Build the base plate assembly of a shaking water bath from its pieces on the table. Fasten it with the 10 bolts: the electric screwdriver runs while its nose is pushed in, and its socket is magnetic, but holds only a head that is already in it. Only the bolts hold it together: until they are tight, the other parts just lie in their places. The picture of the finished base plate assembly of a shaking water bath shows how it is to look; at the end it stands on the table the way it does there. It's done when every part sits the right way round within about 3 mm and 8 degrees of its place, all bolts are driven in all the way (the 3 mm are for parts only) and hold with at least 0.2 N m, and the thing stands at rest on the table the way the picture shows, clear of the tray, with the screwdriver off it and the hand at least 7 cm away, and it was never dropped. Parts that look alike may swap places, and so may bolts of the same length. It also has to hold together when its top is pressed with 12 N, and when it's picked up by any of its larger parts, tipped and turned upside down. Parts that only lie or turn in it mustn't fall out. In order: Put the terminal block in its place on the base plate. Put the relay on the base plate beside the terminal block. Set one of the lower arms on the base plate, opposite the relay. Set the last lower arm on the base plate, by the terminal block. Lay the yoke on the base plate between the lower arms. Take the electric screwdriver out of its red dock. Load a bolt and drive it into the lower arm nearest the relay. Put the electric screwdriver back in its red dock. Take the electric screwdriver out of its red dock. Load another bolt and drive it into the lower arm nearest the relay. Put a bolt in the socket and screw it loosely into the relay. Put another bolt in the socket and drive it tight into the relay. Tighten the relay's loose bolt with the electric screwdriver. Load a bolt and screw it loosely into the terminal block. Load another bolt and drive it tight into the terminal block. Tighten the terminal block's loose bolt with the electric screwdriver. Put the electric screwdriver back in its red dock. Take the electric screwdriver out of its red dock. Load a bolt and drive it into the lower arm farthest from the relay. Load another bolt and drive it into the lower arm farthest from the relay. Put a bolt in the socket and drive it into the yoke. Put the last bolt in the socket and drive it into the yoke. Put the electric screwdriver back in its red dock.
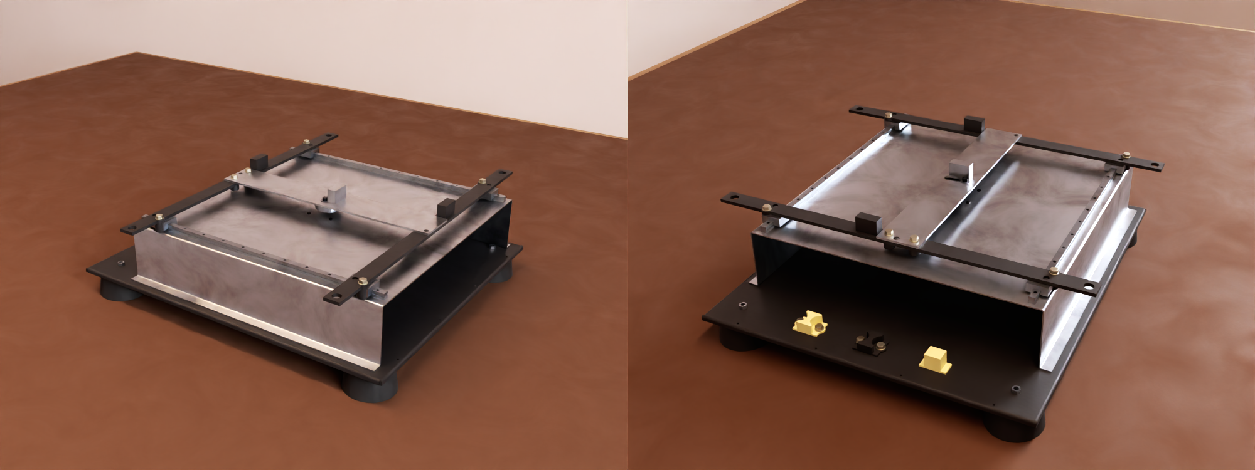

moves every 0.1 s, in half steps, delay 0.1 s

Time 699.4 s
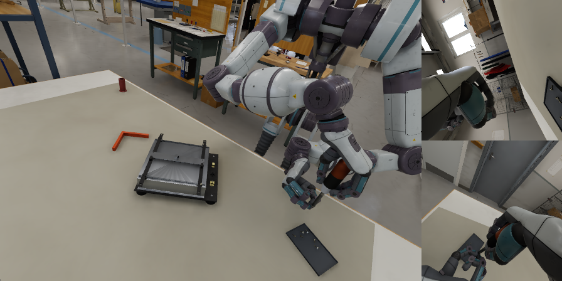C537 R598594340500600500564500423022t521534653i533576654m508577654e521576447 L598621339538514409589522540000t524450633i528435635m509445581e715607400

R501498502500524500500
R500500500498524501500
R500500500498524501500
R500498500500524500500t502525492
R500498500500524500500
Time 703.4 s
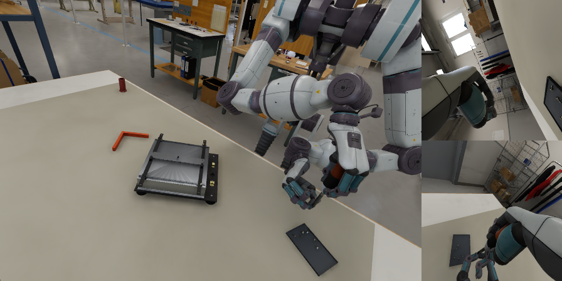C537 R598594339499600500494500400022t521534653i533576654m509577654e537590448 L598621339538514409589522540000t524450633i528435635m509445581e715607400

R500500500500488497500
R498500501500496500500 L500500500
hold
R500500500
hold
hold
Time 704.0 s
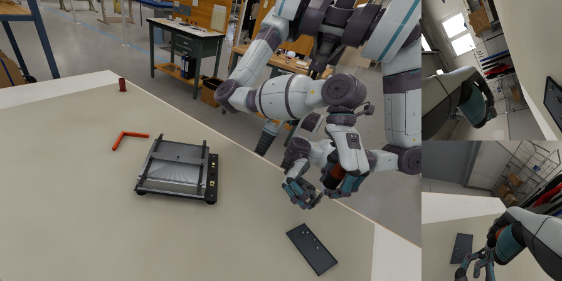C537 R598595339500600500504500400022t521534653i533576654m509577654e535590449 L598621339538514409589522540000t525450633i528435635m509445581e715607400

hold
R500498500 Lt500499499i500501499
Lt499500500i500501500
Lt500501500i500499500
Lt500501500
Lt501502500i500498500
Lt500502500
Lt500505500i499494500m500500501
Lt500506500i499491500m500501506
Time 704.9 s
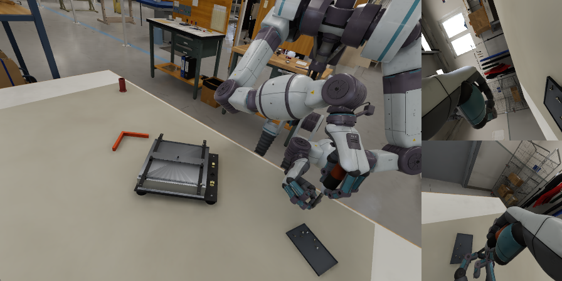C537 R598595339500600500504500400022t521534653i533576654m509577654e535590449 L598621339538514409589522540000t525452633i528433635m509445581e715607400

Lt500504500i499493500m500500507
Li500497500m500500508
Lm499500506
hold
Lm500500502
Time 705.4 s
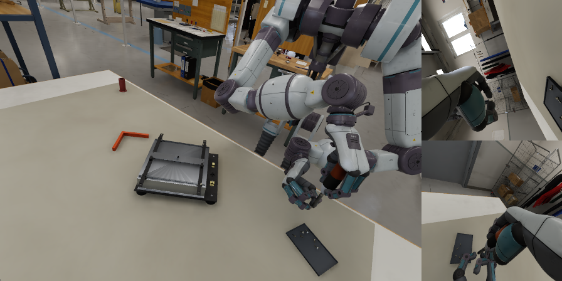C537 R598595339500600500504500400022t521534653i533576654m509577654e535590449 L598621339538514409589522540002t524457633i527425635m509446590e715607400

hold
R501494502 Lm500500501
R501488502
R500478500
R500468500
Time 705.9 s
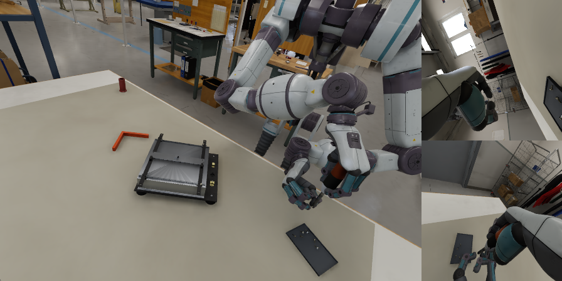C537 R598594340500600500504500400022t521534653i533576654m509577654e535589449 L598621339538514409589522540001t524457633i527425635m508446593e715607400

R500462500
R501464502
R501474502
R502486499
hold
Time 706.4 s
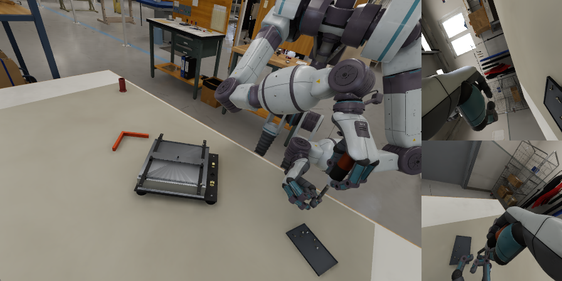C537 R598586340500600500504500400022t521534653i533576654m509577654e535586445 L598621339538514409589522540001t524457633i527425635m508446593e715607400

hold
hold
hold
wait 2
Rt500525492
hold
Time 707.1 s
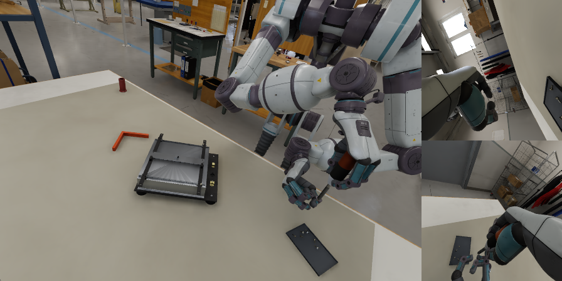C537 R598585339500600500504500400022t521534653i533576654m509577654e535586445 L598621339538514409589522540001t524457633i527425635m508446593e715607400

hold
hold
hold
hold
hold
Rt501525492
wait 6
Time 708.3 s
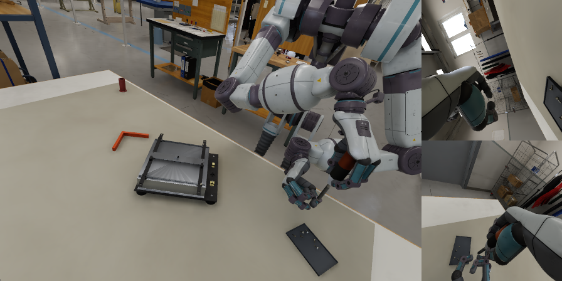C537 R598585339500600500504500400022t520534653i533576654m509577654e535586445 L598621339538514409589522540001t524457633i527425635m508446593e715607400

hold
Rm500486494
Le500488477
Le497474451
Rm499487494 Le494466441
Le492466442
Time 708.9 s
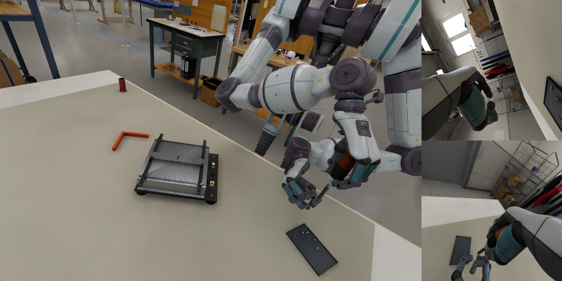C537 R598585340500600500504500400022t520534653i533576654m510577654e535586445 L598621339538514408589522540001t524457633i527425635m508446593e715604395

Le490468446
Le487470449
Le486468450
Le484466451
Le482466453
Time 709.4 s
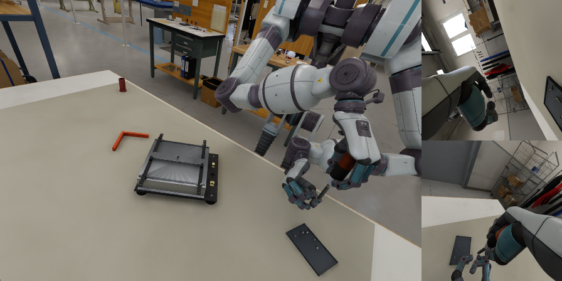C537 R598585339500600500504500400022t520534653i533576654m509577654e535586445 L598621339538514408589522540001t524457633i527425635m508446593e712595380

Rt502525492 Le482468455
Le479468458
Le481472464
hold
hold
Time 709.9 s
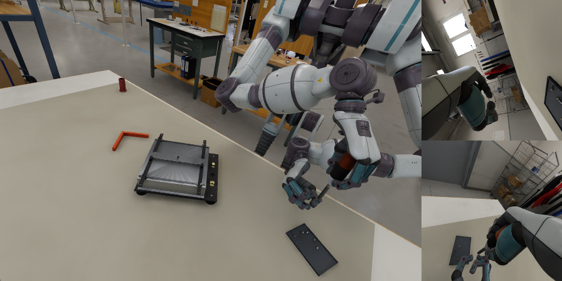C537 R598585339500600500504500400022t521534653i533576654m509577654e535586445 L598621339538513408589522540001t524457633i527425635m508446593e707586368

Rm499486494
hold
hold
hold
hold
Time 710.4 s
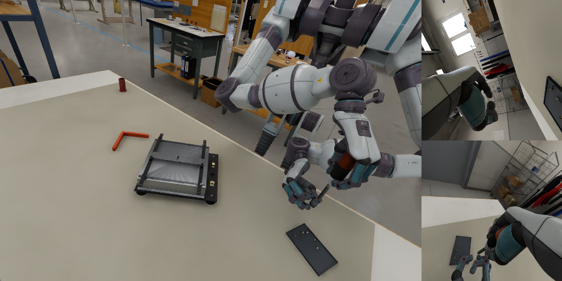C537 R598585339500600500504500400022t521534653i533576654m509577654e535586445 L598621339538514409589522540001t524457633i527425635m508446593e706586368

R500492500 L500504500
R500478500e488482492 L500516500501502502500
R491468505e466464489 L502520499507506499500
R474466513e450460499 L504518499516514495500
R455480524 L506514498522522492500
R432504537500498500500 L507510497524524491500
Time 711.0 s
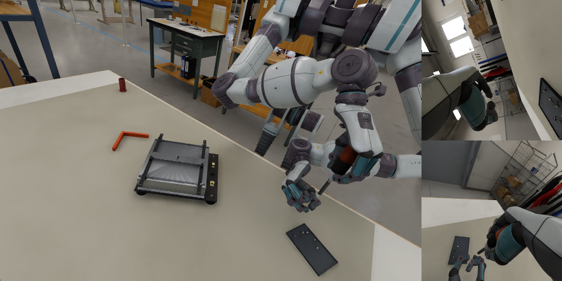C537 R596580341500600500504500400022t521534653i533576654m509577654e529580444 L598625339533519408591518537001t524457633i527425635m508446593e709584368

R418526545502496499500 L507510497525524493500
R414530546 L506510495525524493500
R414528546500498500500 L505508493525524493500
R415530545500496500500e460522584 L507508492527526492500e541434477
R415532545 L507510492528526493500
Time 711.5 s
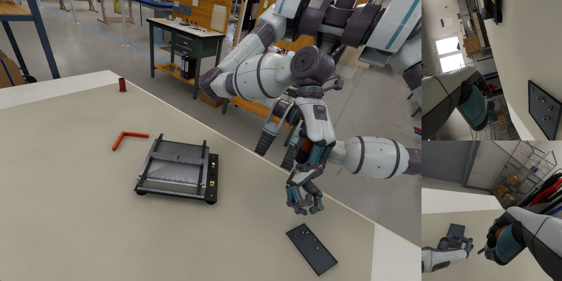C537 R577585351500600500506500400022t521534653i533576654m509577654e515584462 L599629338517535408598506520001t524457633i527425635m508446593e722571363

R414534543500498500500 L507510492528524493500
R413532545500498500500 L507510492527524492500
R414532546502496499500 L505510493527524492500
R415532548 L505510493528524493500
R415536550501498502500 L507510492528526493500
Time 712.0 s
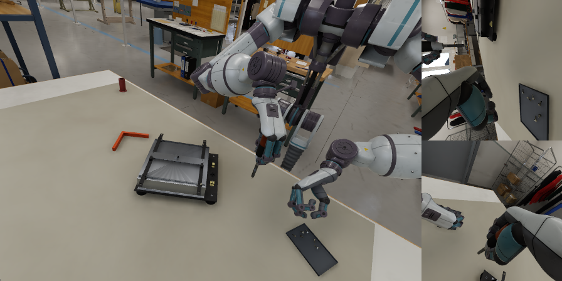C537 R551595364500600499510499400022t521534653i533576654m509577654e505586486 L600633336499558418600494495001t524457633i527425635m508446593e731555359

R415536548501498502500 L507510489527526492500
R418536545500498500500 L507510489527524492500
R426544539500498500500 L505510491527524492500
R446560528 L506512488527524492500
R468564518 L504510489528522493500
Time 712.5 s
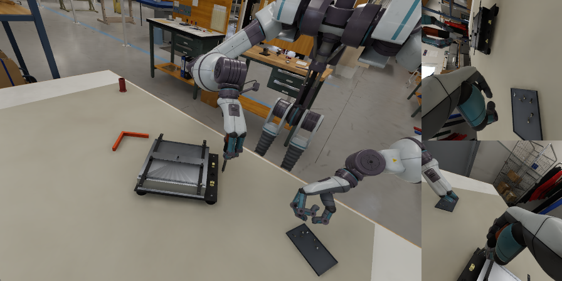C537 R531604376500600500512500401022t521534653i533576654m509577654e498584509 L601636336488574434596491473001t524457633i527425635m508446593e734542355

R488554507 L502508490523520494500
R497542503500500500500 L502508490521518494500
R501534502 L502508490519516492500
R498526501 L501506492518516493500e467458475
R498520501 L502506493516514495500
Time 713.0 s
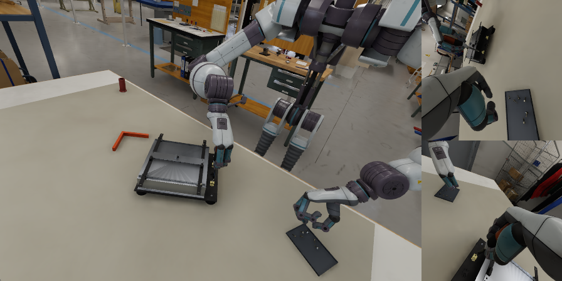C537 R525620380500600500512500401022t521534653i533576654m509577654e500587515 L602640334483588455587493452001t524457633i527425635m508446593e729529348

R500516500 L502508493516514495500
R503514500i499492498 L502512493518516493500
R500506500 L500510490518516493500
L501510492519518492500
R501500502 L502512490522520492500
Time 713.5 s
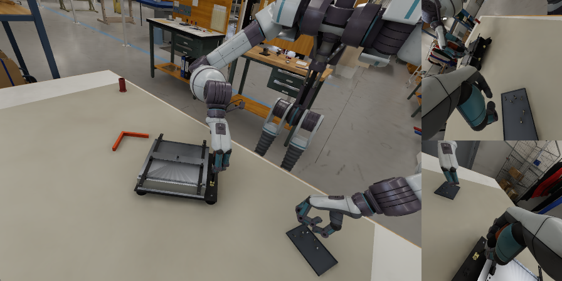C537 R524625380500600500512500401022t521534653i533576654m509577654e501588516 L602642333482594471579497439001t524457633i527425635m508446593e722525345

Ri498491497 L502512490525522493500
L501512492527524492500
L499514493525524490500
L500516490525524490500
L500514490524522491500
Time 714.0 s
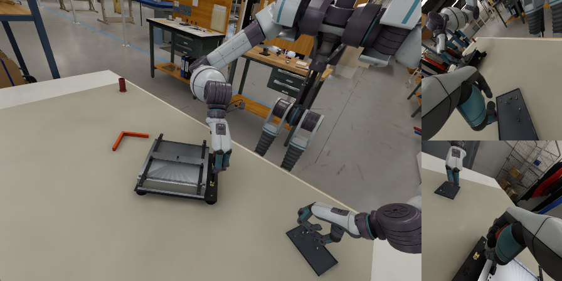C537 R525625380500600500512500401022t521534653i533576654m509577654e501588516 L603645332485599497564507424001t524457633i527425635m508446593e713534343

L501510492519518492500
L502508496511512494500
L502504499505506496500
hold
hold
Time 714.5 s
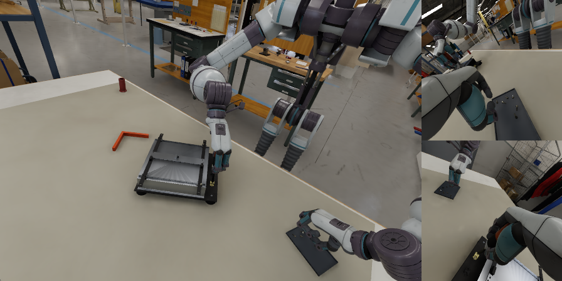C537 R524625380500600500512500401022t521534653i533576654m509577654e501588516 L603648331491599514553517417001t524457633i527425635m508446593e702539341

hold
hold
hold
hold
hold
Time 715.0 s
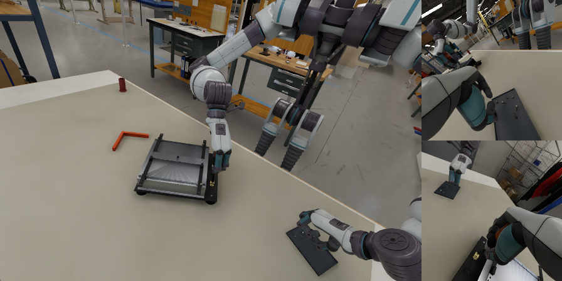C537 R525625380500600500512500401022t521534653i533576654m509577654e501588516 L603648331491599514553516417001t524457633i527425635m508446593e702539341

hold
hold
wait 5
R499500498
R499504498
R500506497497498500500
